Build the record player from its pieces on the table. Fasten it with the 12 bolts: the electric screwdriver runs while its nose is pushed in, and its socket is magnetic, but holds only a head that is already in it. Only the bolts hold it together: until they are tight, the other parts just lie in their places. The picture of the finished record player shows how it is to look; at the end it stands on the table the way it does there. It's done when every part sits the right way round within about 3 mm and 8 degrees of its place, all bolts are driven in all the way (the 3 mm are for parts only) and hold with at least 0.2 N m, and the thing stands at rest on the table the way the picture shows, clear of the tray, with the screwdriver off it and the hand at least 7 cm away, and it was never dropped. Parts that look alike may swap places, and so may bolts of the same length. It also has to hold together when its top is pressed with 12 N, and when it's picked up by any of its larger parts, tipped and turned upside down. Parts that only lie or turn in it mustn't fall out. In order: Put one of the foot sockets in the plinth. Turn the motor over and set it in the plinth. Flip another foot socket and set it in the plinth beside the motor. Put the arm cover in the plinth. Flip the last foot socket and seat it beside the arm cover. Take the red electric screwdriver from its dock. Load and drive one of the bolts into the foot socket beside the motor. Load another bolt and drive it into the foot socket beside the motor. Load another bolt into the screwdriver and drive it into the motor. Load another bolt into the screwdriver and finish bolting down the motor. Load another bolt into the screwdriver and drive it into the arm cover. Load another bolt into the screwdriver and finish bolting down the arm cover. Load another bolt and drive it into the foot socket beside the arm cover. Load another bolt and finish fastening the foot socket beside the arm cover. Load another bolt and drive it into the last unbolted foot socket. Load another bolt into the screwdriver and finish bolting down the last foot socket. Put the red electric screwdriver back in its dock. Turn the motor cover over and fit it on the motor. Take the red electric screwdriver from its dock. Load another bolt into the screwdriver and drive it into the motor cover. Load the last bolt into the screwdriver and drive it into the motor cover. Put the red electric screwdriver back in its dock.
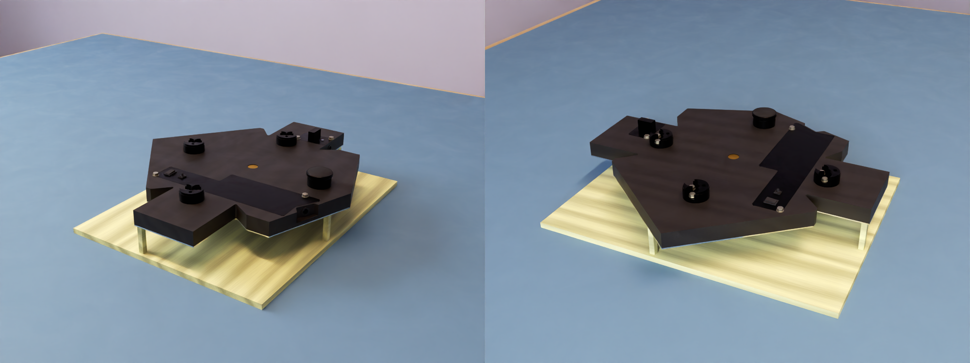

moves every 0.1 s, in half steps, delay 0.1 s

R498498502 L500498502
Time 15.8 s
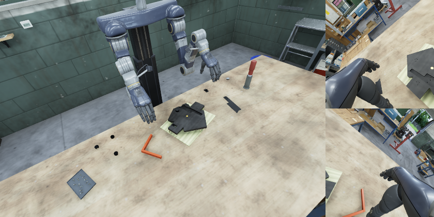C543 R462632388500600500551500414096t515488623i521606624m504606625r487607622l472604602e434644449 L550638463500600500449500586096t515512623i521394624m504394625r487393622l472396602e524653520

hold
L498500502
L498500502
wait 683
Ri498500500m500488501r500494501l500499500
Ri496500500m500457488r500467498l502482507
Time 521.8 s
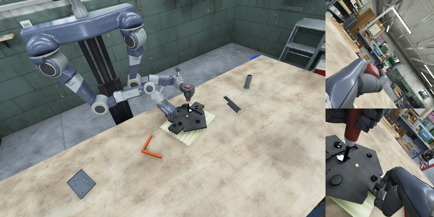C543 R484681420500600501581500441001t518535607i519559608m506543574r490541565l479539560e386642420 L512646431467488406406510532000t536437602i519466573m505467572r491471567l479471565e429644479

R422502453498536500500
R418502451500536500500
R416498452500536502500
R416498450500538502500 L498506502
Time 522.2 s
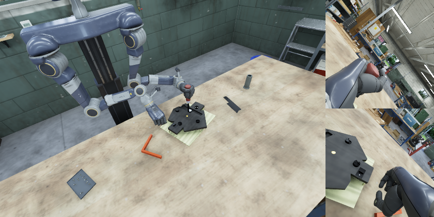C543 R467681410500600501562500422001t518535607i519559608m506543574r490541565l479539560e373645419 L512646431466489407406511533000t536437602i519466573m505467572r491471567l479471565e429644479

R414500450498538500500
R412504450498538502500 L498506502496498503500
R412506450500538502500 L498508502
R412502450500538500500
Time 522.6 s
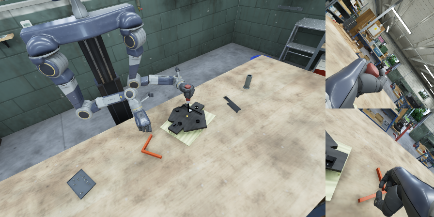C543 R448681398500600500537500407001t518535607i519559608m506543574r490541565l479539560e360647419 L512646431467488406406511532000t536437602i519466573m505467572r491471567l479471565e429644479

R412500450498536502500
R412498450498536502500
R414498452500538500500
R417500447500538502500
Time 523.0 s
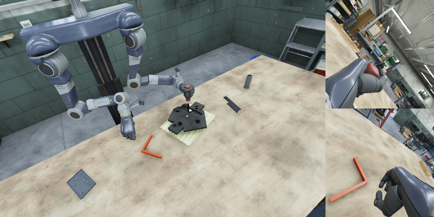C543 R428681387501600500509500400001t518535607i519559608m506543574r490541565l479539560e348646420 L512646431467489406406511532000t536437602i519466573m505467572r491471567l479471565e429644479

R419500443500536502500
R419498443498536500500
R417498447498536502500e467492509 Lr499486488
R416498450500538502500
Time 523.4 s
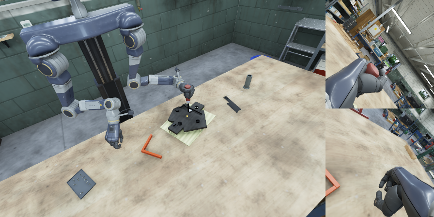C543 R410681375500600500481500402001t518535607i519559608m506543574r490541565l479539560e340644423 L512646431467489406406511532000t536437602i519466573m505467572r491471567l479471565e429644479

R416498450500538500500
R416502452498538500500
R421504459496540501500
R432510464496544501500 Lr498486488
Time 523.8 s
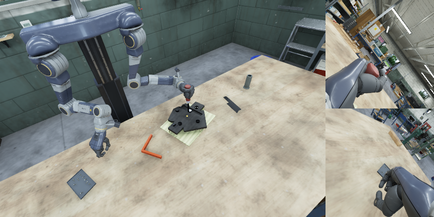C543 R391681364500600499453499412001t518535607i519559608m506543574r490541565l479539560e336643427 L512646431467489406406511532000t536437602i519466573m506467572r491471567l479471565e429644479

R442516466494550501500
R453522471490554499500 Ll499490482
R460528478488558500500
R463528479488560500500
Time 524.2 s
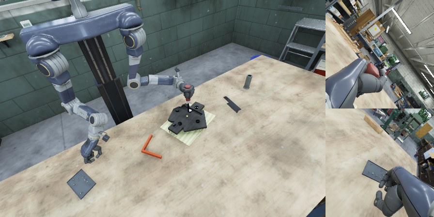C543 R380686357499600493422495438001t518535607i519559608m506543574r490541565l479539560e341644428 L512646431467489406406511532000t536437602i519466573m505467572r491471567l479471565e429644479

R465526479488560498500
R465526481486562498500
R467526483486562498500
R469526482488560498500
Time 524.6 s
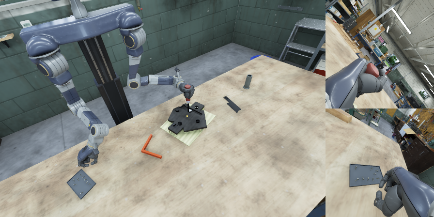C543 R372692352496599484402493481001t518535607i519559608m506543574r490541565l479539560e351646426 L512646431467489406406511532000t536437602i519466573m505467572r491471567l479471565e429644479

R469526482488560500500 L500510502
R467526483488562500500
R465528481488560498500
R469524484488554498500
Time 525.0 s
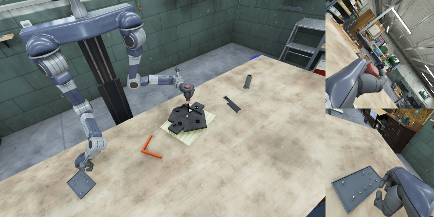C543 R364699348488597478404494528001t518535607i519559608m506543574r490541565l479539560e362647420 L512646431467489406406511532000t536437602i519466573m506467572r491471567l479471565e429644479

R474520488490548499500
R480514491494536499500
R489508492496522499500
R495504497496510501500 L499508504
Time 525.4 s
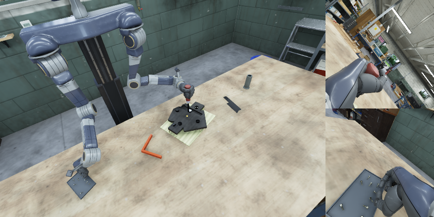C543 R359702345483596477416497554001t518535607i519559608m506543574r490541565l479539560e368646415 L512646431467489406406511532000t536437602i519466573m506467572r491471567l479471565e429644479

R498500500498504500500
hold
L500508502
hold
hold
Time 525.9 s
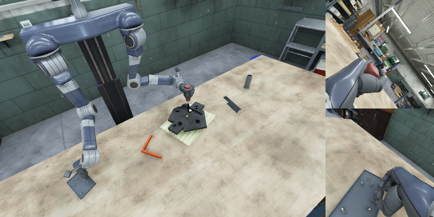C543 R359702345482596477417498555001t518535607i519559608m506543574r490541565l479539560e368646415 L512646431467489406406511532000t536437602i520466573m506467572r492471567l479471565e429644479

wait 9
Lr499486487
Ll500489482
hold
hold
R502504502
R504510501e508500503
R506518501500498500500
R508522503 Lr498486488l499490482
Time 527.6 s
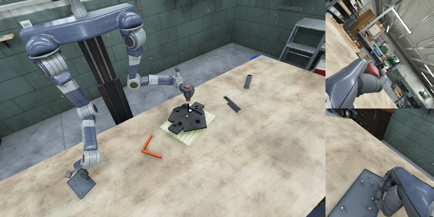C543 R360705345482596477416498555001t518535607i519559608m506543574r490541565l479539560e369646415 L512646431467489406406511532000t536437602i519466573m506467572r492471567l479471565e429644479

R506518501
R502510502
R500506502
hold
